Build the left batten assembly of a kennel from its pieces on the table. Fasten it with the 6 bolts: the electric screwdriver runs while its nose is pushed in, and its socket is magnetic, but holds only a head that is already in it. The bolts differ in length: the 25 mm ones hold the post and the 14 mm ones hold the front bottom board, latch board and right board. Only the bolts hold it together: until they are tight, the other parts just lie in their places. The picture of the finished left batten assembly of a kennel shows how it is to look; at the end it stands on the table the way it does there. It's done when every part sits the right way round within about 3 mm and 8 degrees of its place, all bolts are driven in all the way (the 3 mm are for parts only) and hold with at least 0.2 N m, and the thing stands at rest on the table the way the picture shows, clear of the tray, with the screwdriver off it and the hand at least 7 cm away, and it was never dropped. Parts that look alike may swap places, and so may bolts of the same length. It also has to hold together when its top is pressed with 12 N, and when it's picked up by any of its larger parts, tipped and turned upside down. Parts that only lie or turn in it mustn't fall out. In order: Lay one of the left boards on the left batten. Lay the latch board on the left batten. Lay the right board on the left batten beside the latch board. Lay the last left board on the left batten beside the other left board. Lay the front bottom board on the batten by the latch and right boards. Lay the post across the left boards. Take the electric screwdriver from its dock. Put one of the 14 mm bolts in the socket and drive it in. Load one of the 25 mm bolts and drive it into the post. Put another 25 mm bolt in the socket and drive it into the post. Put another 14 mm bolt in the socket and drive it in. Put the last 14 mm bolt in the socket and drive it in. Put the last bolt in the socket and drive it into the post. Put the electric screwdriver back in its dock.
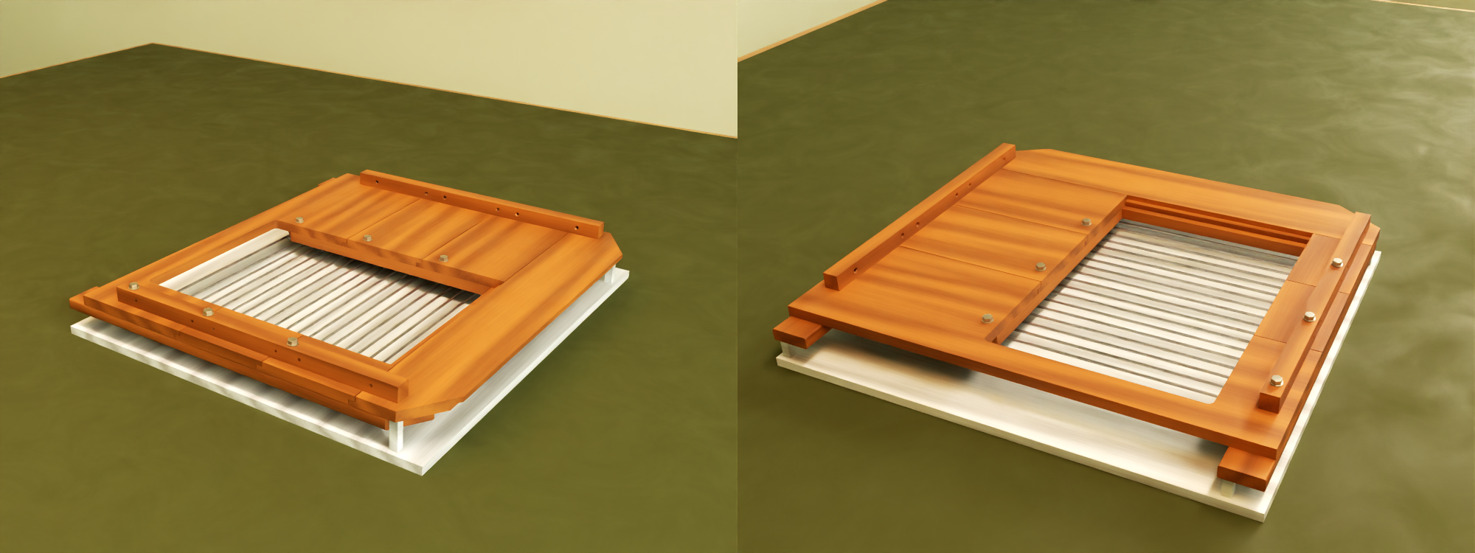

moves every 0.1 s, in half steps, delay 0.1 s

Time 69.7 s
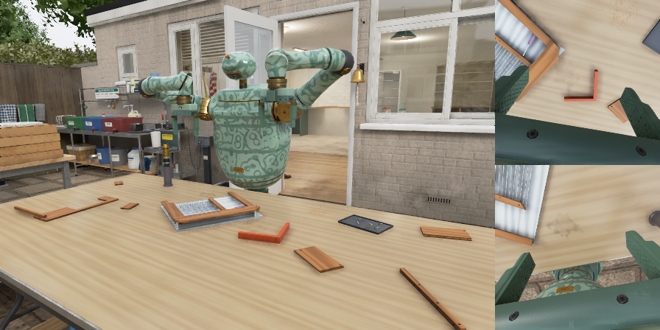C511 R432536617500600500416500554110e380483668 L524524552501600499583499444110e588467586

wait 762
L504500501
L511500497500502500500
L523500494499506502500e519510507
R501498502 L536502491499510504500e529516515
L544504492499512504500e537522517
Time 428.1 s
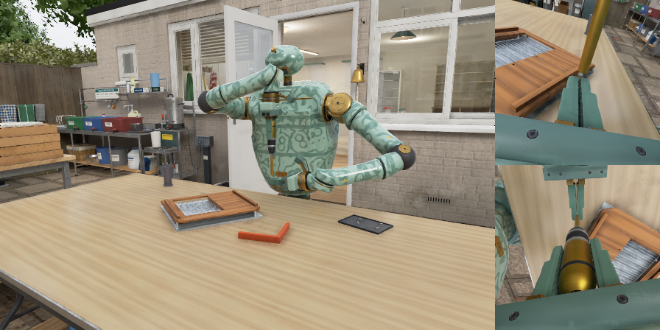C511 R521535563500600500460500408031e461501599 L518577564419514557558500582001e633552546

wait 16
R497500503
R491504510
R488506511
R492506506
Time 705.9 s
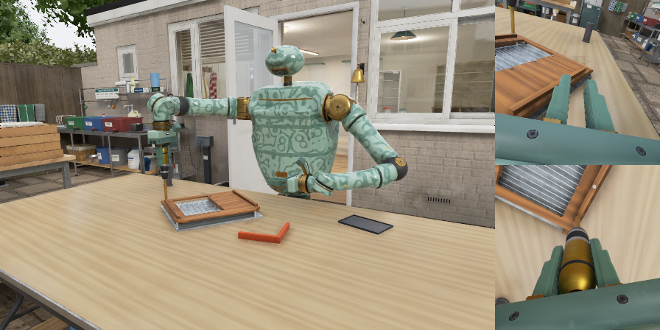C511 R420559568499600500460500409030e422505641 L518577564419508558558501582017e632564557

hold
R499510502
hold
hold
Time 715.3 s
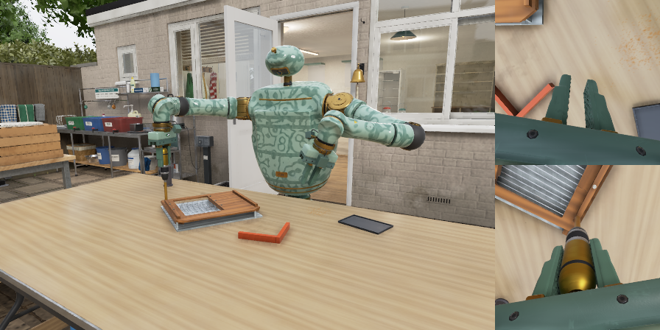C511 R420560568499600500460500409030e422506641 L549570529475595519596522515017e632531535

L531486457470530466500
L524490467477524473500
L516494480485516481500
L509498492493510490500
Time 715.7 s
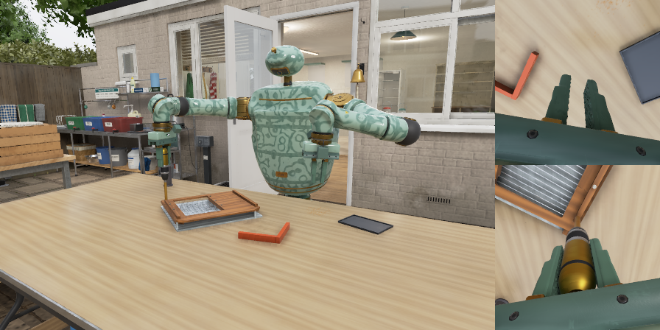C511 R420560568499600500460500409030e422506641 L555567521498600502600502494017e627527531

hold
L500500500
hold
hold
hold
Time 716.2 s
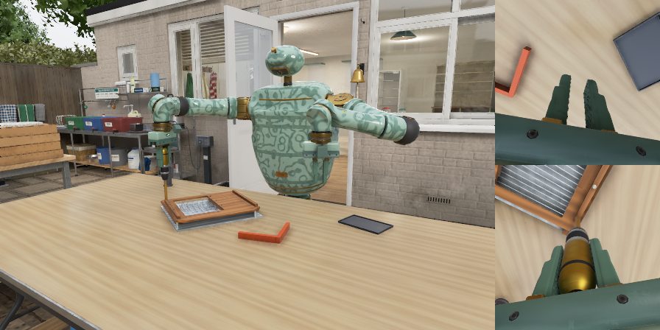C511 R420560568499600500460500409030e422506641 L556567520501600500600499491017e627527531

hold
hold
hold
hold
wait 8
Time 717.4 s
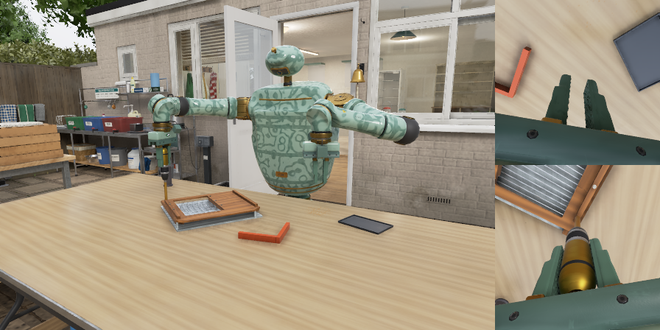C511 R420560568499600500459500409030e422506641 L556567520501600500600499491017e627527531

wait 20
R499504502
R499498502
R499488502
R499478502
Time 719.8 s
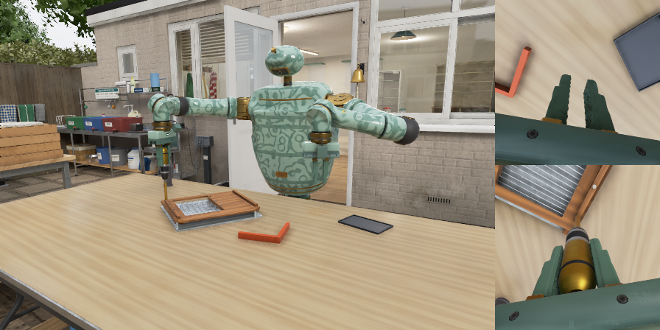C511 R420559568499600500460500409030e422505641 L556567520501600500600499491017e627527531

R499468502
R501462502
R502470501
R502482501
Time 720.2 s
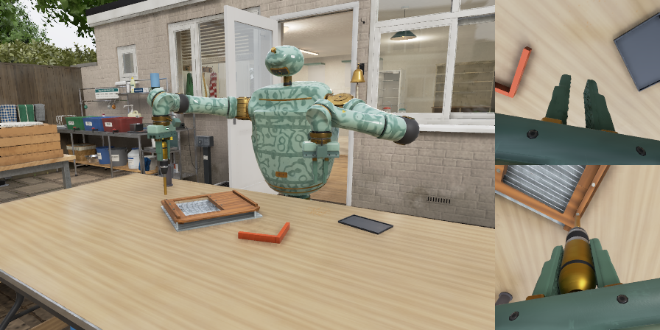C511 R420553569499600501460500409030e422502640 L556567520501600500600499491017e627527531

R502490501
hold
hold
hold
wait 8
